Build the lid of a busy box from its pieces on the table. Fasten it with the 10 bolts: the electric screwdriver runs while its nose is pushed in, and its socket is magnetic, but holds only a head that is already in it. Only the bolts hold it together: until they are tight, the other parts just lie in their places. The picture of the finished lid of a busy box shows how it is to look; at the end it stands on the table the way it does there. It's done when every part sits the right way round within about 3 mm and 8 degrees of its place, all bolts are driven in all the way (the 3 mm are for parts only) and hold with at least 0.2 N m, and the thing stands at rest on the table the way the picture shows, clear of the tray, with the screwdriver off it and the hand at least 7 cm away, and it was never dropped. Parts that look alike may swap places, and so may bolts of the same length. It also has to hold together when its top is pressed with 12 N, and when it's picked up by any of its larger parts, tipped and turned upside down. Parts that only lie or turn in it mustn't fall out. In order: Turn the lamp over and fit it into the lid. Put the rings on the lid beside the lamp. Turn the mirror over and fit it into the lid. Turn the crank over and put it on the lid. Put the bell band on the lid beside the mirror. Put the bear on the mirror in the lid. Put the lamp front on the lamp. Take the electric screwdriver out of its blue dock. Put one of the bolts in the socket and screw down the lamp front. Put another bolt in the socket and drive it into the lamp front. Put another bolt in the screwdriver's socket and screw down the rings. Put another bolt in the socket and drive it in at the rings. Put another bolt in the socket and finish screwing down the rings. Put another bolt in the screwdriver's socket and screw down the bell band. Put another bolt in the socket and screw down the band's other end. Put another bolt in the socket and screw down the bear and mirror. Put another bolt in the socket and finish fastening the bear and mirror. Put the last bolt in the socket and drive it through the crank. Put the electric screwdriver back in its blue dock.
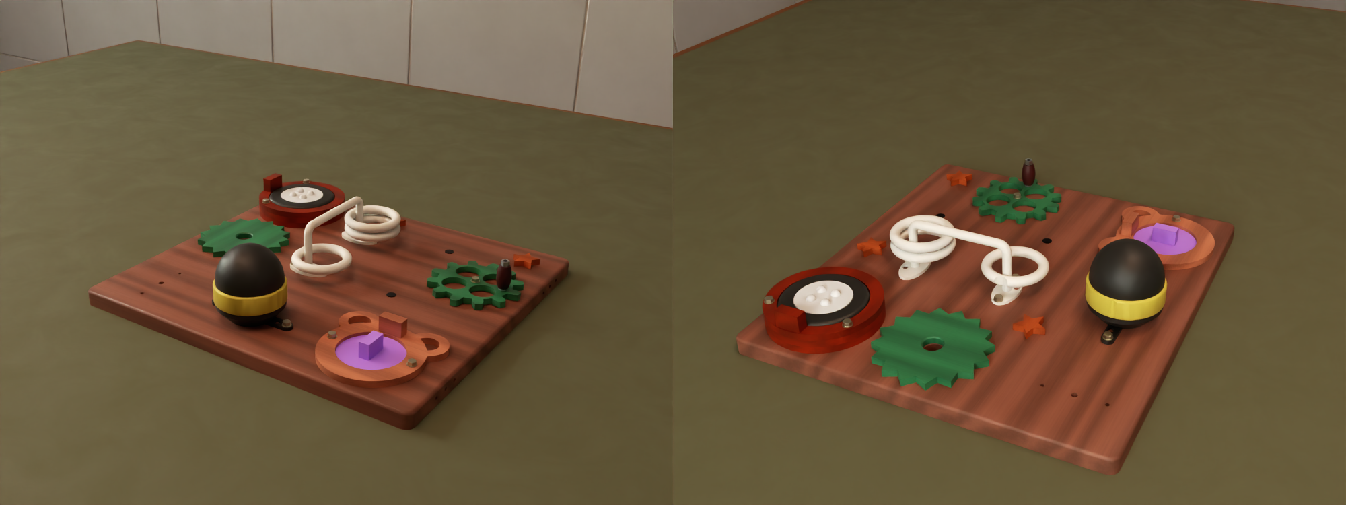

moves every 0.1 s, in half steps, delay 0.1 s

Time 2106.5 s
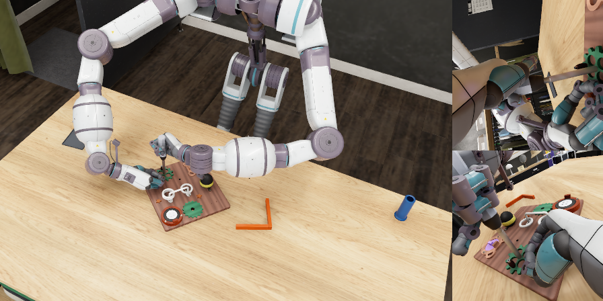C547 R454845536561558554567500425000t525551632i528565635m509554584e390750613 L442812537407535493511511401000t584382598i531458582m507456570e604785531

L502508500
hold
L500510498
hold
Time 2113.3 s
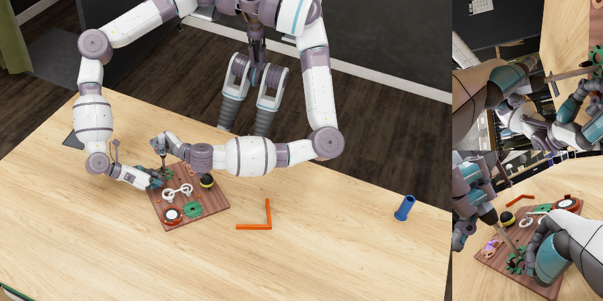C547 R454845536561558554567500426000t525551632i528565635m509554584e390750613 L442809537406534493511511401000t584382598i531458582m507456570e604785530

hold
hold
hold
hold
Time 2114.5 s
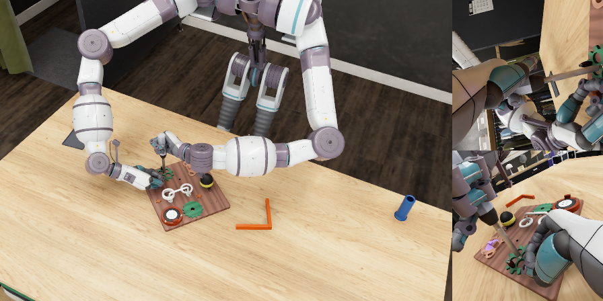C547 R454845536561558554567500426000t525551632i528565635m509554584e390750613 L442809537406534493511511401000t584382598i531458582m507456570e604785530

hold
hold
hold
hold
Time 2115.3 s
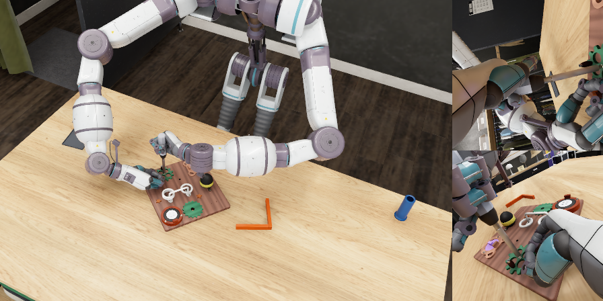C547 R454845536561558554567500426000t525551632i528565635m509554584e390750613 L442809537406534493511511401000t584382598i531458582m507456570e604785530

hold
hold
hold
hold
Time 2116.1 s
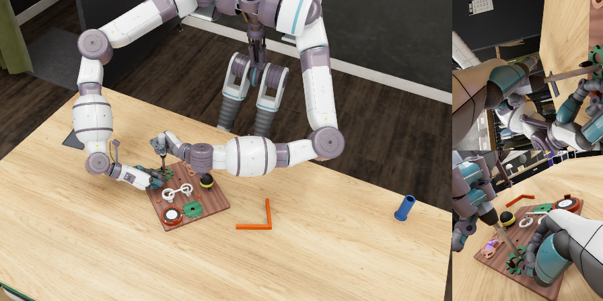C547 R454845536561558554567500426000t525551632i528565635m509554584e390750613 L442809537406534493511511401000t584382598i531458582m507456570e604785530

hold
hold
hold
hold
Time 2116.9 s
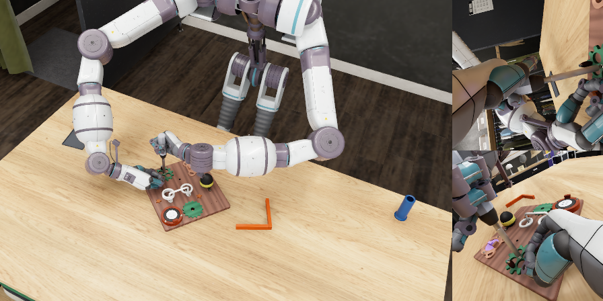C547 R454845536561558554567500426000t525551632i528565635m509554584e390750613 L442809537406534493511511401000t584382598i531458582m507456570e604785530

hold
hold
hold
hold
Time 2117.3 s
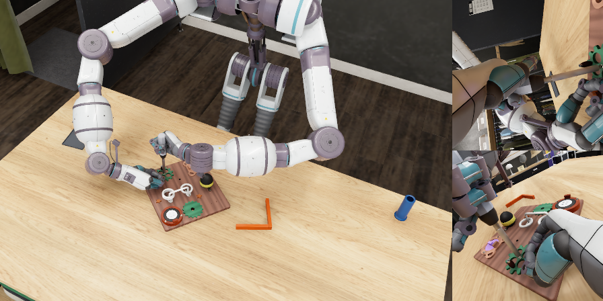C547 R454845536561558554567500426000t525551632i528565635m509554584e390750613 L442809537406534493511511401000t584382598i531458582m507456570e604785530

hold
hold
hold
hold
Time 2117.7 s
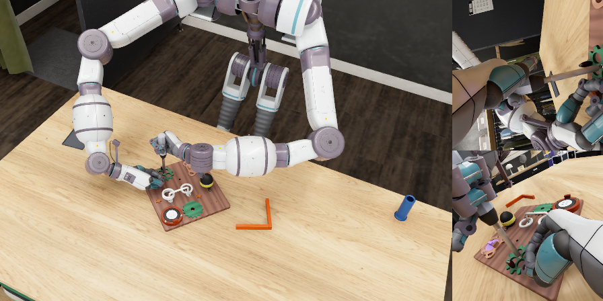C547 R454845536561558554567500426000t525551632i528565635m509554584e390750613 L442809537406534493511511401000t584382598i531458582m507456570e604785530

hold
hold
hold
hold
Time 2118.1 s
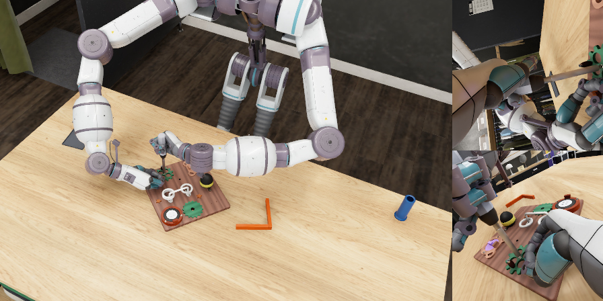C547 R454845536561558554567500426000t525551632i528565635m509554584e390750613 L442809537406534493511511401000t584382598i531458582m507456570e604785530

hold
hold
hold
hold
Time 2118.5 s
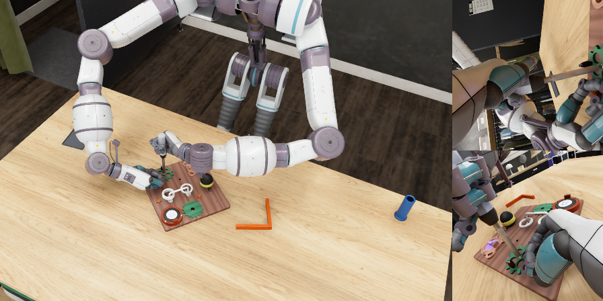C547 R454845536561558554567500426000t525551632i528565635m509554584e390750613 L442809537406534493511511401000t584382598i531458582m507456570e604785530

hold
hold
hold
hold
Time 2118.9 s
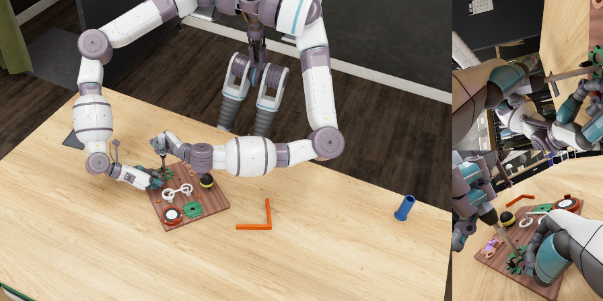C547 R454845536561558554567500426000t525551632i528565635m509554584e390750613 L442809537406534493511511401000t584382598i531458582m507456570e604785530

hold
hold
hold
hold
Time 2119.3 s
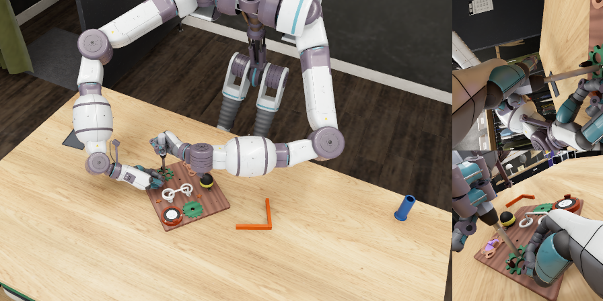C547 R454845536561558554567500426000t525551632i528565635m509554584e390750613 L442809537406534493511511401000t584382598i531458582m507456570e604785530

hold
hold
hold
hold
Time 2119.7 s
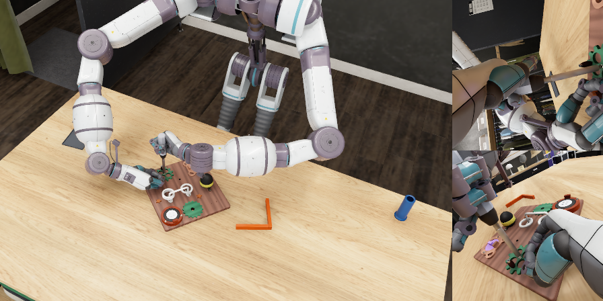C547 R454845536561558554567500426000t525551632i528565635m509554584e390750613 L442809537406534493511511401000t584382598i531458582m507456570e604785530

hold
hold
hold
hold
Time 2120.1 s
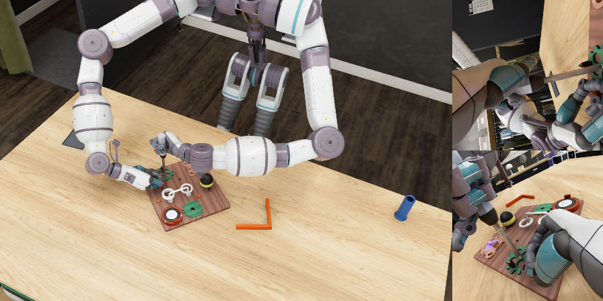C547 R454845536561558554567500426000t525551632i528565635m509554584e390750613 L442809537406534493511511401000t584382598i531458582m507456570e604785530

hold
hold
hold
hold
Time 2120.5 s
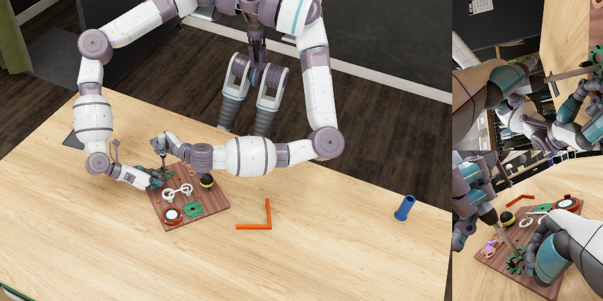C547 R454845536561558554567500426000t525551632i528565635m509554584e390750613 L442809537406534493511511401000t584382598i531458582m507456570e604785530

hold
hold
hold
hold
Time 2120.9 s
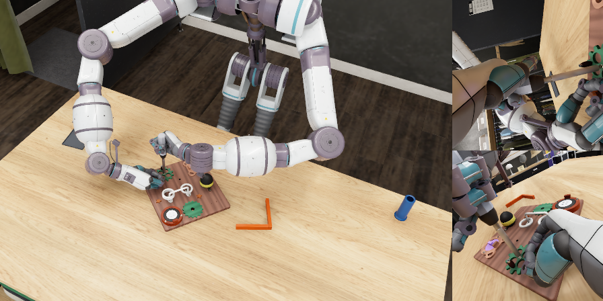C547 R454845536561558554567500426000t525551632i528565635m509554584e390750613 L442809537406534493511511401000t584382598i531458582m507456570e604785530

hold
hold
hold
hold
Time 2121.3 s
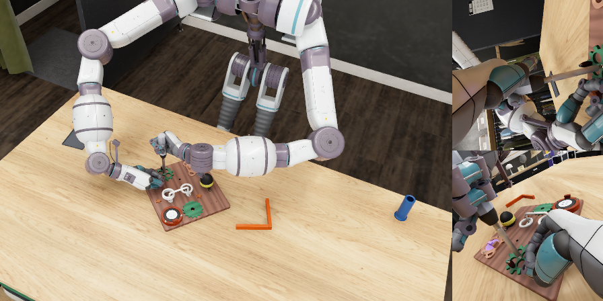C547 R454845536561558554567500426000t525551632i528565635m509554584e390750613 L442809537406534493511511401000t584382598i531458582m507456570e604785530

hold
hold
hold
hold
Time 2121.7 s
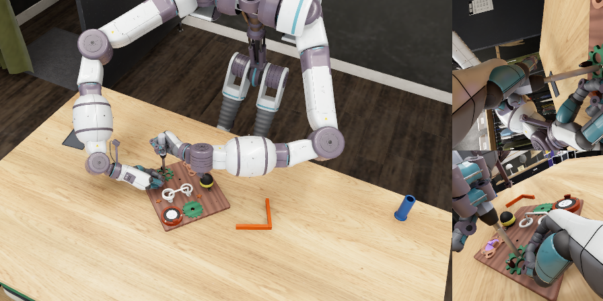C547 R454845536561558554567500426000t525551632i528565635m509554584e390750613 L442809537406534493511511401000t584382598i531458582m507456570e604785530

hold
hold
hold
hold
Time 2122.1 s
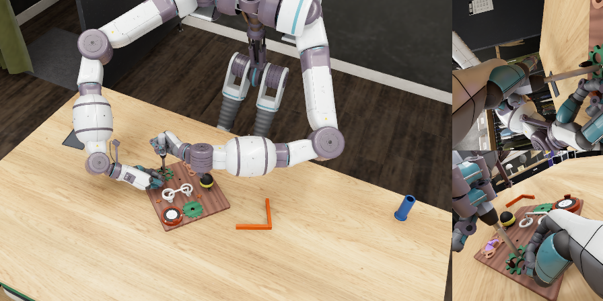C547 R454845536561558554567500426000t525551632i528565635m509554584e390750613 L442809537406534493511511401000t584382598i531458582m507456570e604785530

hold
hold
hold
hold
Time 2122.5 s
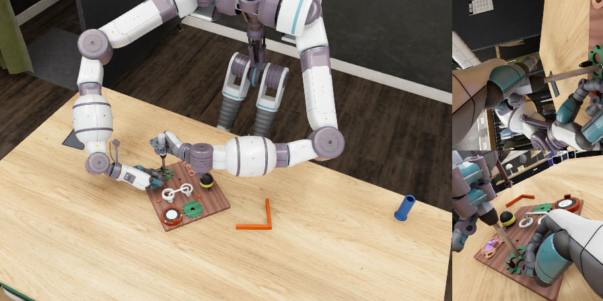C547 R454845536561558554567500426000t525551632i528565635m509554584e390750613 L442809537406534493511511401000t584382598i531458582m507456570e604785530

hold
hold
hold
hold
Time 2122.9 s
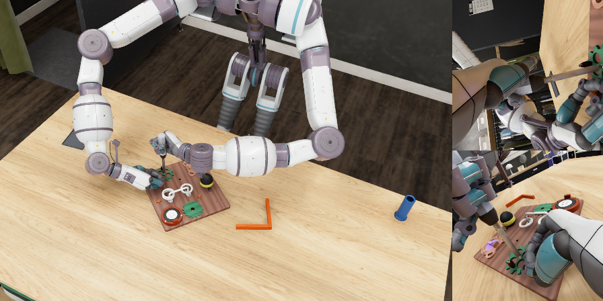C547 R454845536561558554567500426000t525551632i528565635m509554584e390750613 L442809537406534493511511401000t584382598i531458582m507456570e604785530

hold
hold
hold
hold
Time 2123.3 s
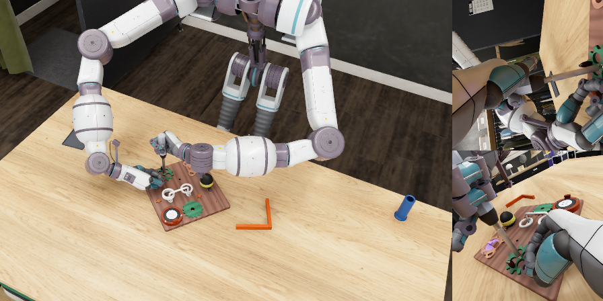C547 R454845536561558554567500426000t525551632i528565635m509554584e390750613 L442809537406534493511511401000t584382598i531458582m507456570e604785530

hold
hold
hold
hold
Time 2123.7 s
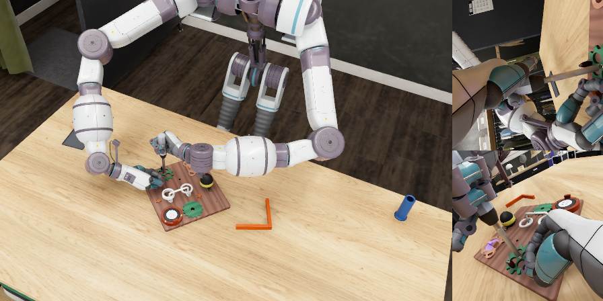C547 R454845536561558554567500426000t525551632i528565635m509554584e390750613 L442809537406534493511511401000t584382598i531458582m507456570e604785530

hold
hold
hold
hold
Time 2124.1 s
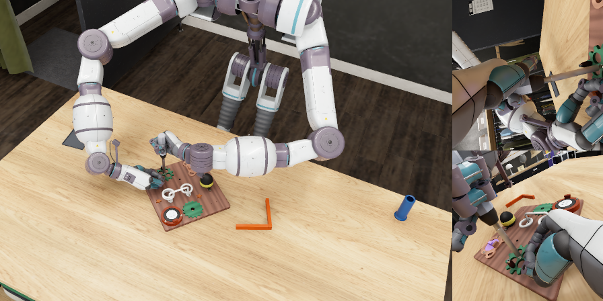C547 R454845536561558554567500426000t525551632i528565635m509554584e390750613 L442809537406534493511511401000t584382598i531458582m507456570e604785530

hold
hold
hold
hold
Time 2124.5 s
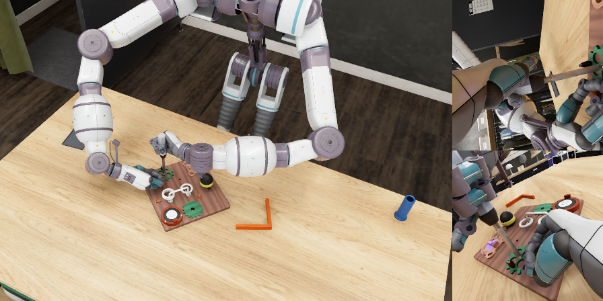C547 R454845536561558554567500426000t525551632i528565635m509554584e390750613 L442809537406534493511511401000t584382598i531458582m507456570e604785530

hold
hold
hold
hold
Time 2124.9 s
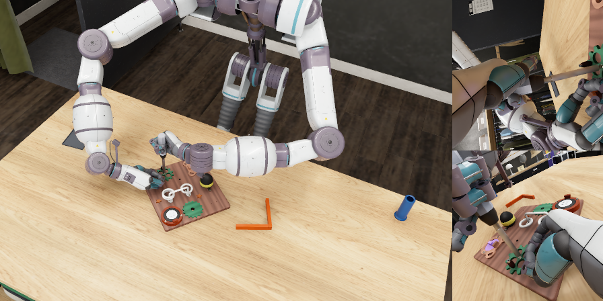C547 R454845536561558554567500426000t525551632i528565635m509554584e390750613 L442809537406534493511511401000t584382598i531458582m507456570e604785530

hold
hold
hold
hold
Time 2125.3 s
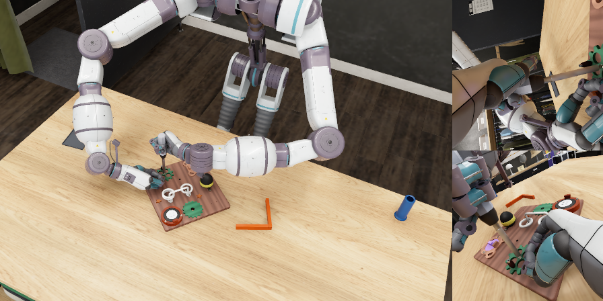C547 R454845536561558554567500426000t525551632i528565635m509554584e390750613 L442809537406534493511511401000t584382598i531458582m507456570e604785530

hold
hold
hold
hold
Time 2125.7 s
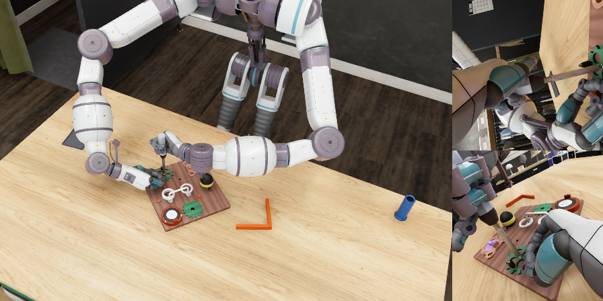C547 R454845536561558554567500426000t525551632i528565635m509554584e390750613 L442809537406534493511511401000t584382598i531458582m507456570e604785530

hold
hold
hold
hold
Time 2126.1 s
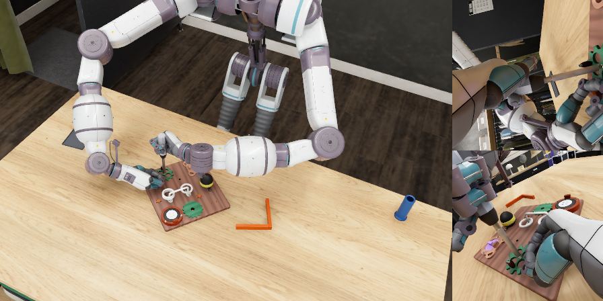C547 R454845536561558554567500426000t525551632i528565635m509554584e390750613 L442809537406534493511511401000t584382598i531458582m507456570e604785530

hold
hold
hold
hold
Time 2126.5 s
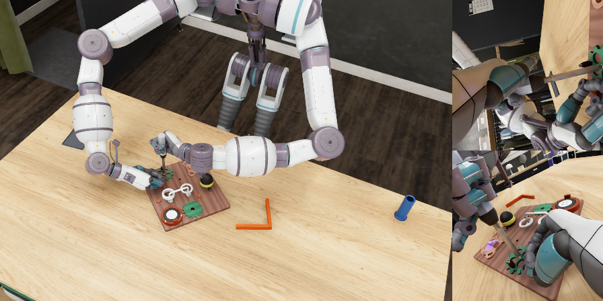C547 R454845536561558554567500426000t525551632i528565635m509554584e390750613 L442809537406534493511511401000t584382598i531458582m507456570e604785530

hold
hold
hold
hold
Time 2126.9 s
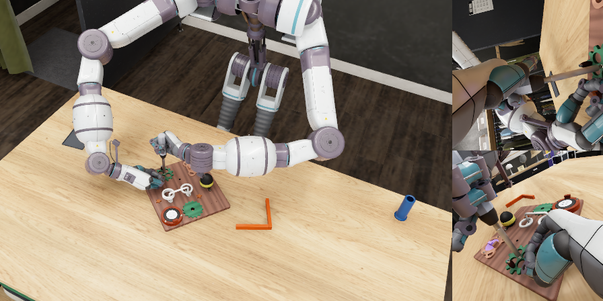C547 R454845536561558554567500426000t525551632i528565635m509554584e390750613 L442809537406534493511511401000t584382598i531458582m507456570e604785530

hold
hold
hold
hold
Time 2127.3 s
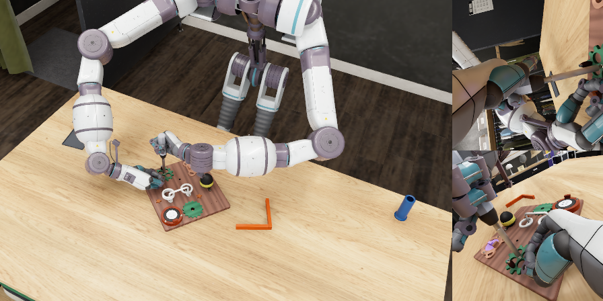C547 R454845536561558554567500426000t525551632i528565635m509554584e390750613 L442809537406534493511511401000t584382598i531458582m507456570e604785530

hold
hold
hold
hold
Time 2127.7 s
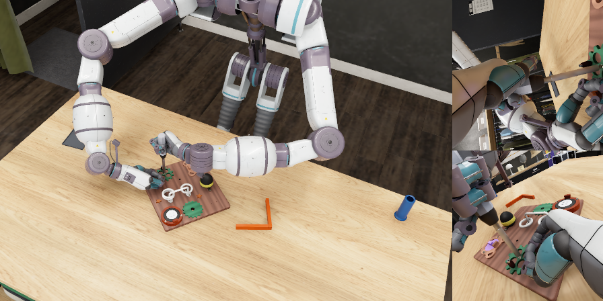C547 R454845536561558554567500426000t525551632i528565635m509554584e390750613 L442809537406534493511511401000t584382598i531458582m507456570e604785530

hold
hold
hold
hold
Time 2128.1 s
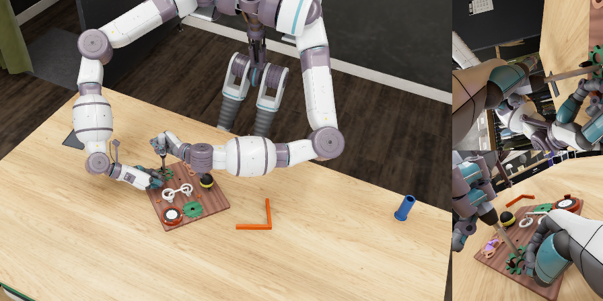C547 R454845536561558554567500426000t525551632i528565635m509554584e390750613 L442809537406534493511511401000t584382598i531458582m507456570e604785530

hold
hold
hold
hold
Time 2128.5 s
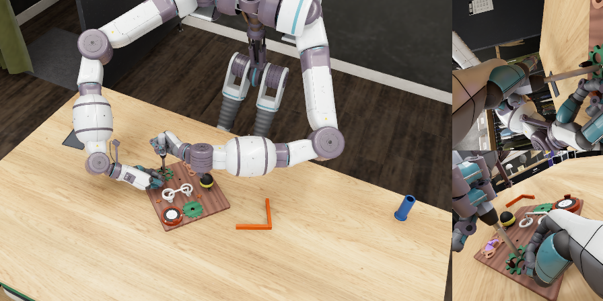C547 R454845536561558554567500426000t525551632i528565635m509554584e390750613 L442809537406534493511511401000t584382598i531458582m507456570e604785530

hold
hold
hold
hold
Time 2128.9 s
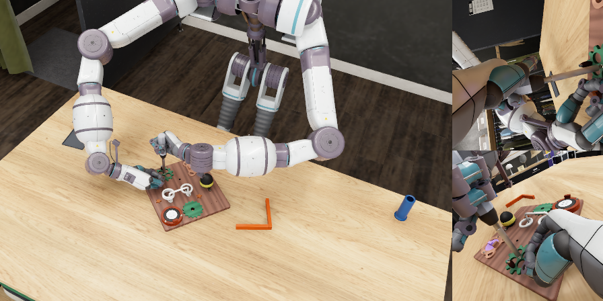C547 R454845536561558554567500426000t525551632i528565635m509554584e390750613 L442809537406534493511511401000t584382598i531458582m507456570e604785530

hold
hold
hold
hold
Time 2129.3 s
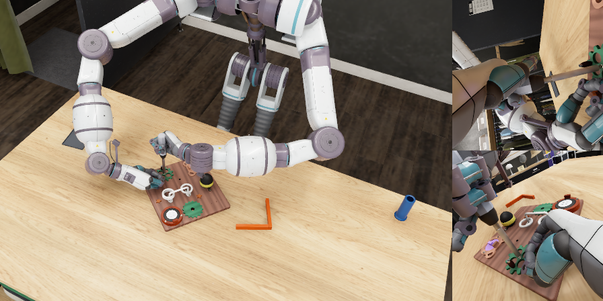C547 R454845536561558554567500426000t525551632i528565635m509554584e390750613 L442809537406534493511511401000t584382598i531458582m507456570e604785530

hold
hold
hold
hold
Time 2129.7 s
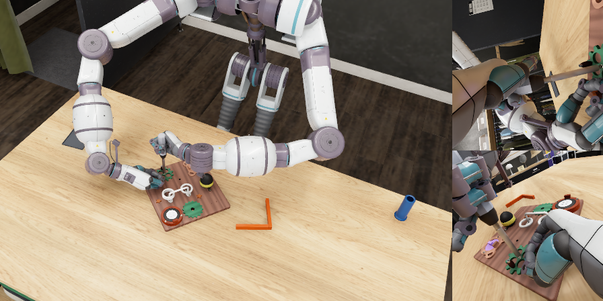C547 R454845536561558554567500426000t525551632i528565635m509554584e390750613 L442809537406534493511511401000t584382598i531458582m507456570e604785530

hold
hold
hold
hold
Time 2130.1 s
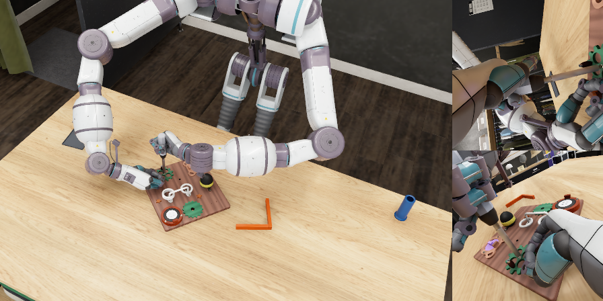C547 R454845536561558554567500426000t525551632i528565635m509554584e390750613 L442809537406534493511511401000t584382598i531458582m507456570e604785530

hold
hold
hold
hold
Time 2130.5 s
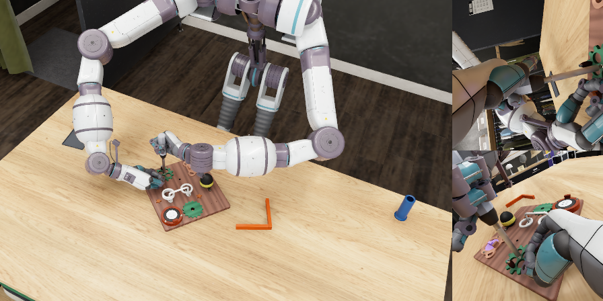C547 R454845536561558554567500426000t525551632i528565635m509554584e390750613 L442809537406534493511511401000t584382598i531458582m507456570e604785530

hold
hold
hold
hold
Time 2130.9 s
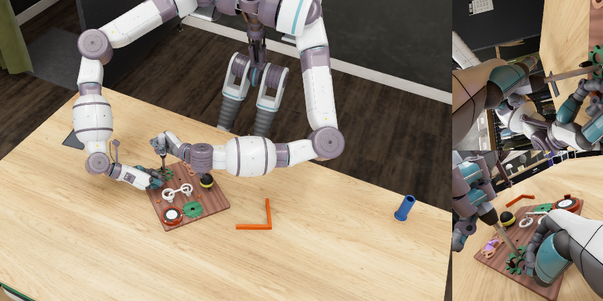C547 R454845536561558554567500426000t525551632i528565635m509554584e390750613 L442809537406534493511511401000t584382598i531458582m507456570e604785530

hold
hold
hold
hold
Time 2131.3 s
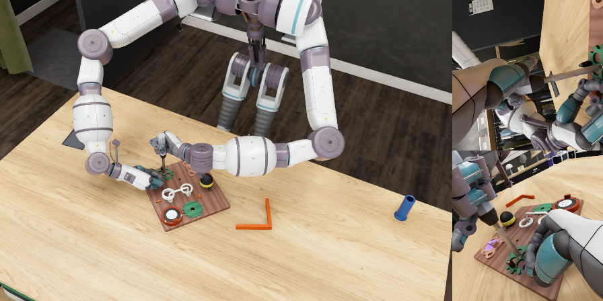C547 R454845536561558554567500426000t525551632i528565635m509554584e390750613 L442809537406534493511511401000t584382598i531458582m507456570e604785530

hold
hold
hold
hold
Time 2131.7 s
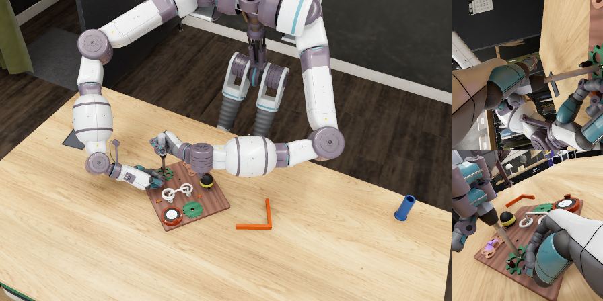C547 R454845536561558554567500426000t525551632i528565635m509554584e390750613 L442809537406534493511511401000t584382598i531458582m507456570e604785530

hold
hold
hold
hold
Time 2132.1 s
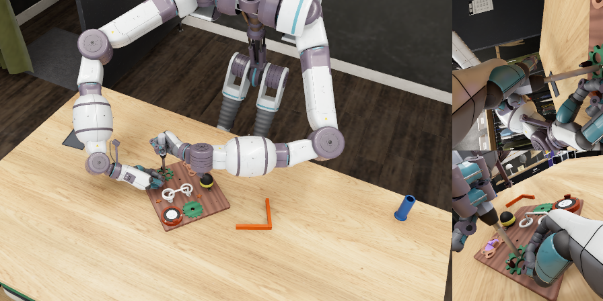C547 R454845536561558554567500426000t525551632i528565635m509554584e390750613 L442809537406534493511511401000t584382598i531458582m507456570e604785530

hold
hold
hold
hold
